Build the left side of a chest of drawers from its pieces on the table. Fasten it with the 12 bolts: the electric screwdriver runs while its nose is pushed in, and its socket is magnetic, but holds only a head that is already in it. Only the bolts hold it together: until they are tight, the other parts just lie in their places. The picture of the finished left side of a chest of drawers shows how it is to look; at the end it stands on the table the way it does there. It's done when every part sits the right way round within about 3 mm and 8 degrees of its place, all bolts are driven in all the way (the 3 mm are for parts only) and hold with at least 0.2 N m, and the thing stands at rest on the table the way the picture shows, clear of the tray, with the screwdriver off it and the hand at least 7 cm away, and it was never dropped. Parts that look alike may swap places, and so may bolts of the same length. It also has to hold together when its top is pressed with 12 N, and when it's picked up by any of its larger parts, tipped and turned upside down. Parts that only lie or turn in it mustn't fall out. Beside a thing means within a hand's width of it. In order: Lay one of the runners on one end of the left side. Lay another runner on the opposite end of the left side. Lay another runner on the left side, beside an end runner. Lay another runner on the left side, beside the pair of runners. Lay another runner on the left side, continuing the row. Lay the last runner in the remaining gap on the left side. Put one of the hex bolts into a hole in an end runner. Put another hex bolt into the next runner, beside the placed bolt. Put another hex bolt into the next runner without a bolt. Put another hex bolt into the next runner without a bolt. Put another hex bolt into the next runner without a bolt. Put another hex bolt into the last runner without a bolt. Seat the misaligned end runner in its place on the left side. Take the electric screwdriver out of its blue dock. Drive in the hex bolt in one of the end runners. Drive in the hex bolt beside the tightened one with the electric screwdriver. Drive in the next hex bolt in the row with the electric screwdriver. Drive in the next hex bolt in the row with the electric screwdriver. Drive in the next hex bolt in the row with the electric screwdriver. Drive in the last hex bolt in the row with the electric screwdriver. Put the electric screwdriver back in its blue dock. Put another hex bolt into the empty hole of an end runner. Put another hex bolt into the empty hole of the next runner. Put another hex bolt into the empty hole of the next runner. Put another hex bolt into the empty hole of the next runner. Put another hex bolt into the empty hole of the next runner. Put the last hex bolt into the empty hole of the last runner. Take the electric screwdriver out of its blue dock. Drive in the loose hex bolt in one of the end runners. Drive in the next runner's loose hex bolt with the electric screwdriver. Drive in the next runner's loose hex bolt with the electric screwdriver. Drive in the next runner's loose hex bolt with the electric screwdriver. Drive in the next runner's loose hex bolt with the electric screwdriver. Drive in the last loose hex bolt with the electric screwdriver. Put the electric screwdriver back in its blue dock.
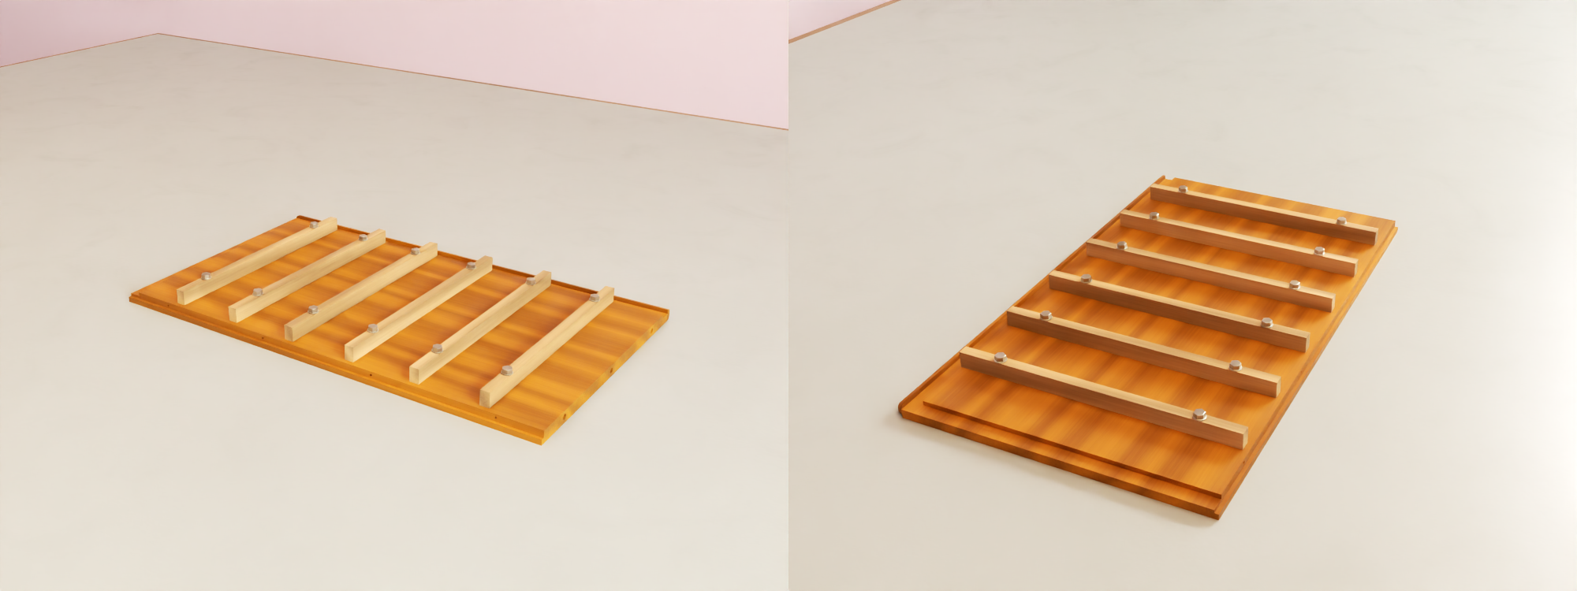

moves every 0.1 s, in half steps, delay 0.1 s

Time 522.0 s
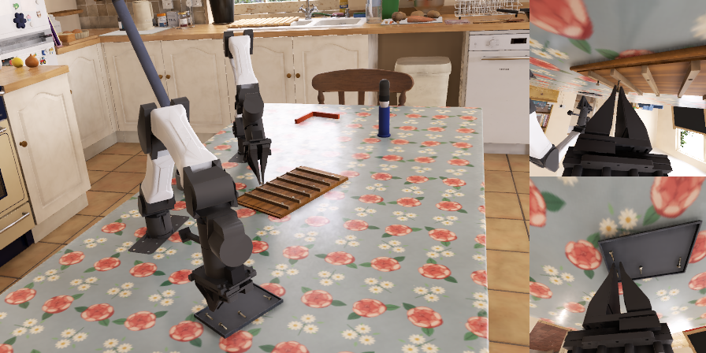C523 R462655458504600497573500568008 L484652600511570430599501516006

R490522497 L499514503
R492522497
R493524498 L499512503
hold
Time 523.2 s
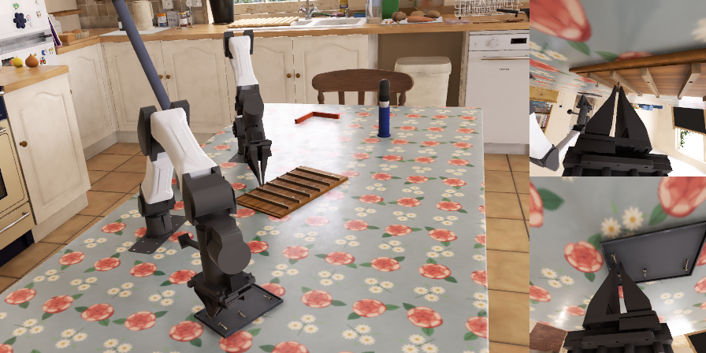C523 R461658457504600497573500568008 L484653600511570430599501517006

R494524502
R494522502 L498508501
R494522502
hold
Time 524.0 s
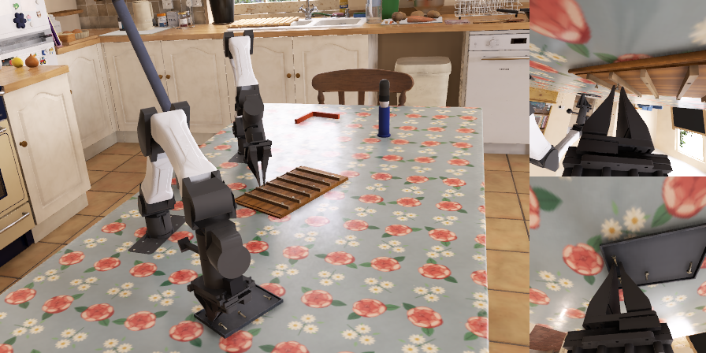C523 R461659457504600497573500568008 L485654600511571430599501517015

L499484492496500500500
L499472492
L502458493
L503450492
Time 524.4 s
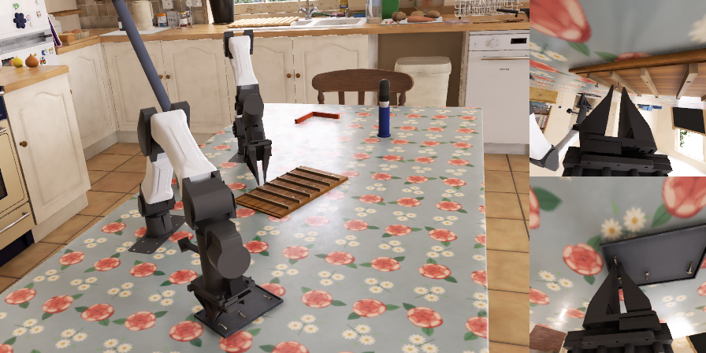C523 R461659457504600497573500568008 L485652600511571430599501517015

L502450493
L500464496
hold
hold
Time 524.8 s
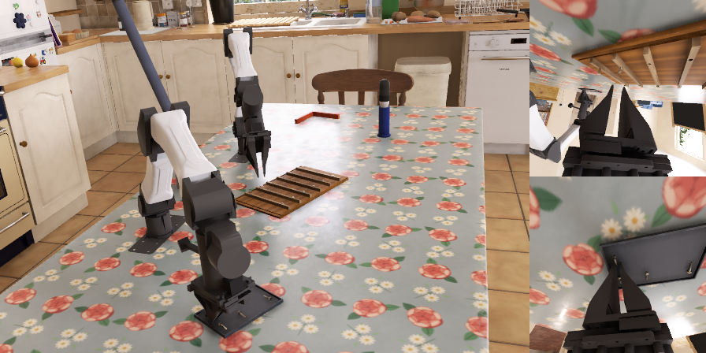C523 R461659457504600497573500568008 L485646600512570430599501517015

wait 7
R494518502503500501497
hold
hold
hold
hold
hold
hold
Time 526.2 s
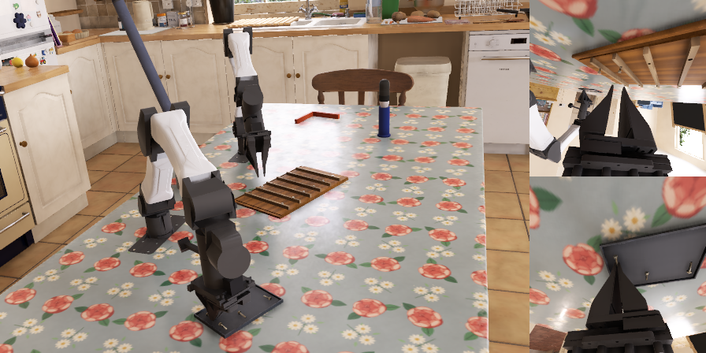C523 R461659457504600497573500568002 L485646599512570429599501517015

hold
R494518502503500501497
hold
hold
R494518502503500501505
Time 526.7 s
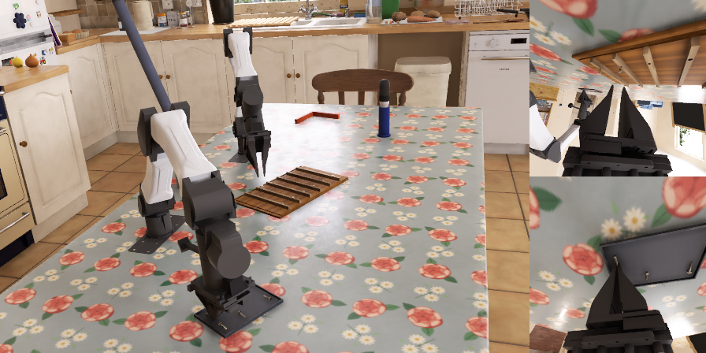C523 R461659457504600497573500568002 L485646599512570429599501517015

hold
R494516502 L501488497497500499497
R497496499499500498500 L504486488496502495500
R503472497497500497500 L511484474493502488500
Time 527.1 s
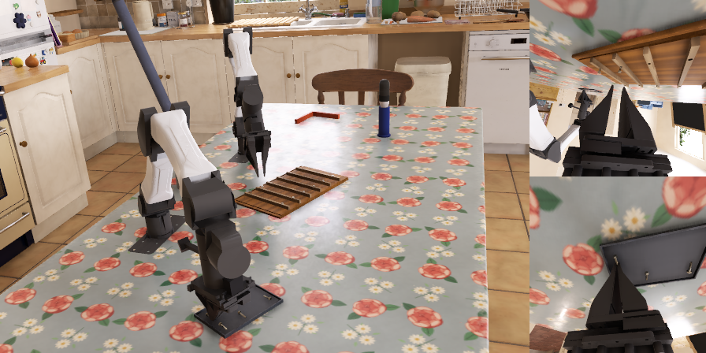C523 R461659457504600497573500568002 L485646599512570429599501517012

R513454501496500495500 L523472454489504477500
R526440507497500493500 L532462440486504469500
R544444524500502489500 L536452432484504465500
R564456548506502487500 L537446430483502462500
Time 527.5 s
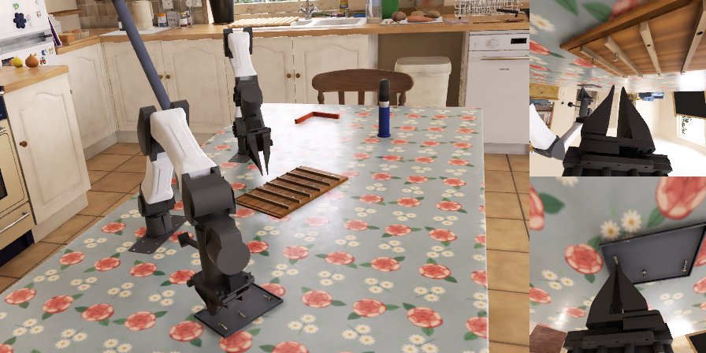C523 R462655459505600499574498567002 L489642593520563425598488516012

R578468568510502483500 L536448428484500459500
R585476578514502482500 L536452428484498459500
R583482590517502483500 L533462431484498459500
R577486598520504486500 L532470434482496460500
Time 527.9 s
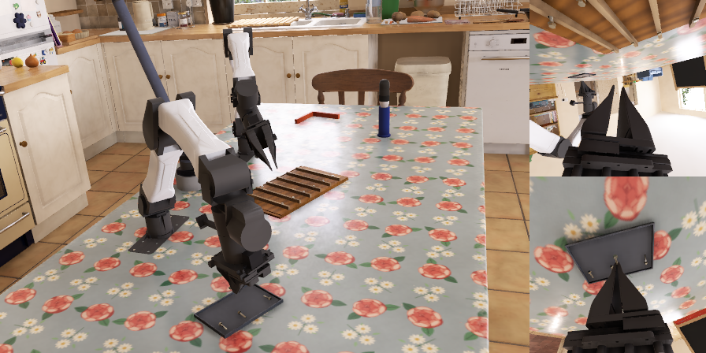C523 R476651470515599506573485566002 L496634581534549420592466519012

R573484604523504487500 L528478440485494461500
R569482604523504487500 L523482444487494467500
R563478606523502489500 L522486453490494474500
R560476608524502490500 L522490457495496483500
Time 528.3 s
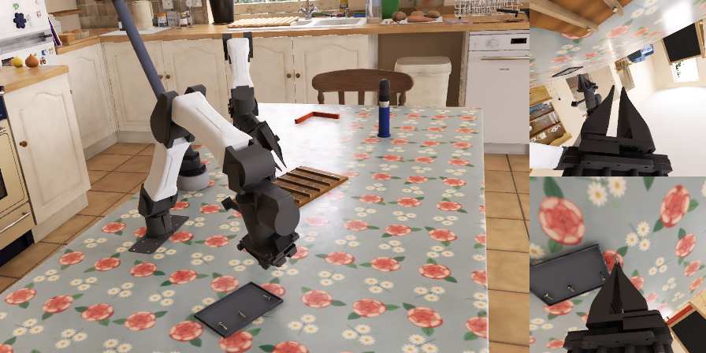C523 R490649489522595520573470562002 L501631571547533418581448525012

R554472610527504492500 L518492465
R548470610528504493500 L510492470
R541470611526502496500 L507494480
R537470610526502496500 L507498486499498498500
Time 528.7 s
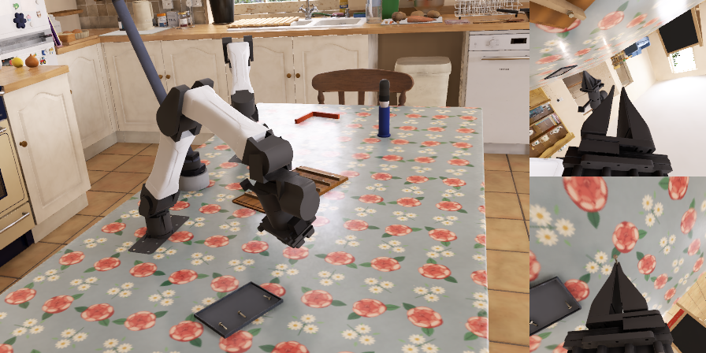C523 R500646508527589535572457555002 L503630566549530418578444527012

R531470612530502499500
R529468611530502501500 L507500495
R524466609529502502500
R517464607527502504500
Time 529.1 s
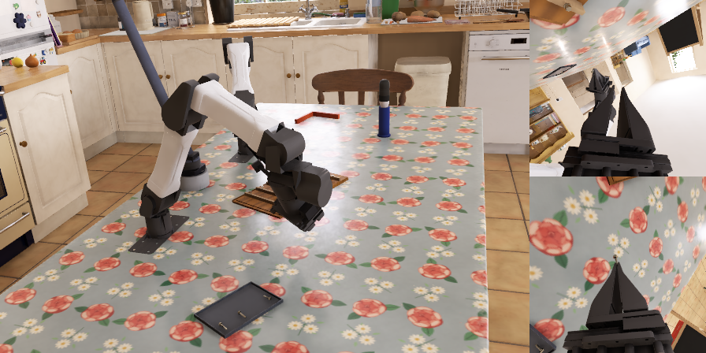C523 R506642528527581551572447546002 L503630565549530418578444527012

R512460607528500506500
R507460605530500505500
R499460601529500508500
R494462595527500509500
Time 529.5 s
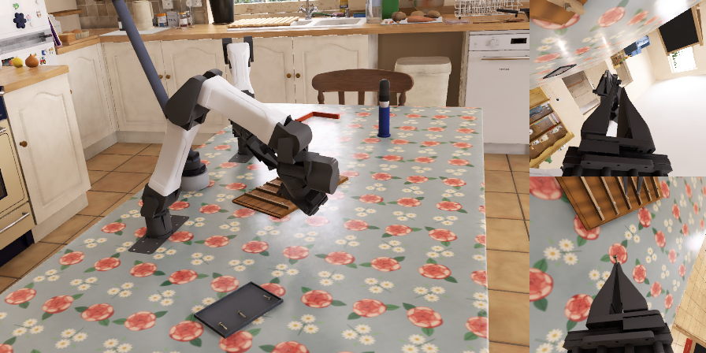C523 R508636547524572566574443536002 L503630565549530418578444527012

R494468578523500508500
R493474559517500506500
R495480536510500505500
R497484520
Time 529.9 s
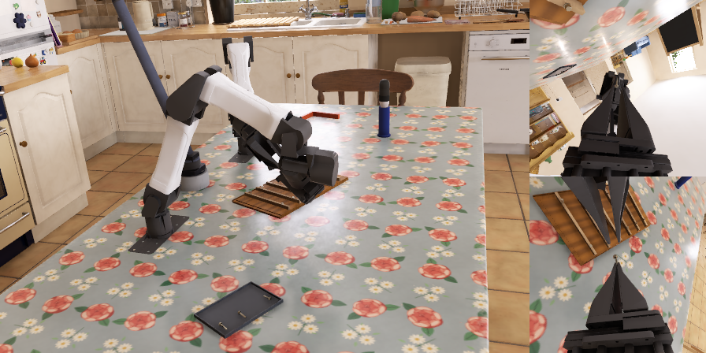C523 R507632560519564575577443529002 L503630565549530418578444527012

R498488512504500499500
hold
hold
R498490507
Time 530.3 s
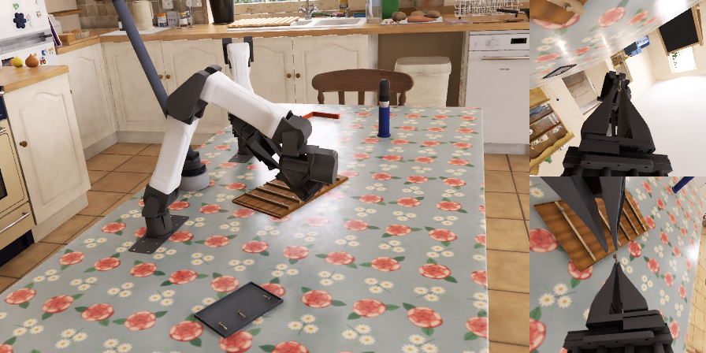C523 R507631561519563575577443528002 L503630565549530418578444527012

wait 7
L507498495
L508498493
L509498490
L508498488
L510496487
L510498487
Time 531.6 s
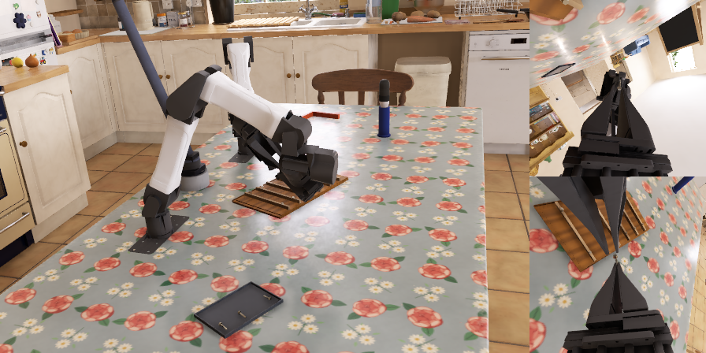C523 R507631561519563575577443528002 L503629564549529418578444527012

L512500491
L510502494
hold
L507504495
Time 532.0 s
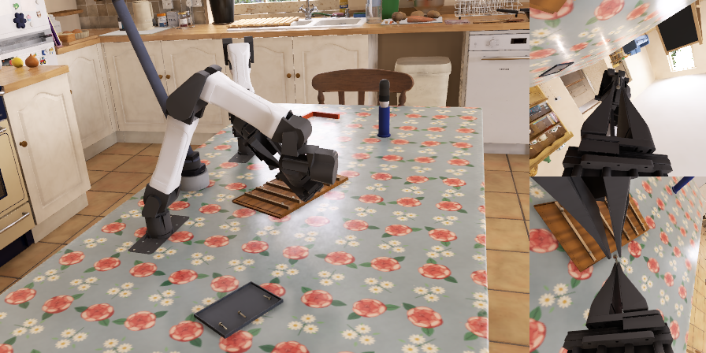C523 R507631561519563575577443528002 L504628562550528418578444528012

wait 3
L506506500
L505512502
L505516507
hold
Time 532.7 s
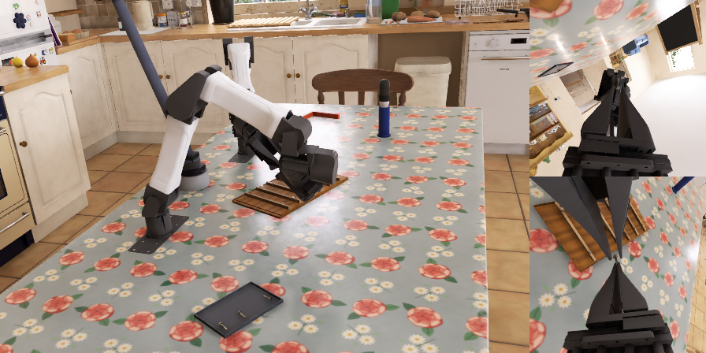C523 R507631561519563575577443528002 L504628562550528418578444528012

L506514509
hold
L507508506
hold
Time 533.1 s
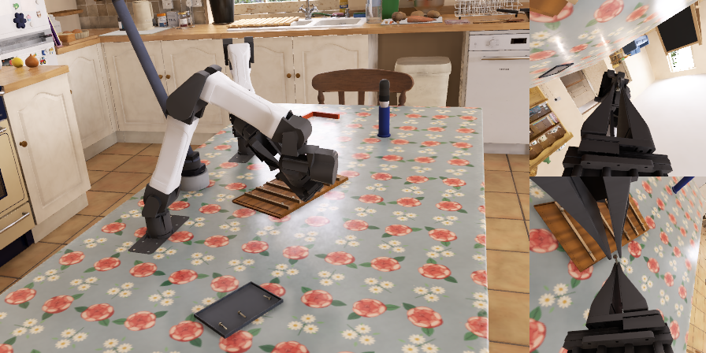C523 R507631561519563575577443528002 L505628563550529418578444528012

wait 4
L504506505502500499497
hold
L504506505502500499497
hold
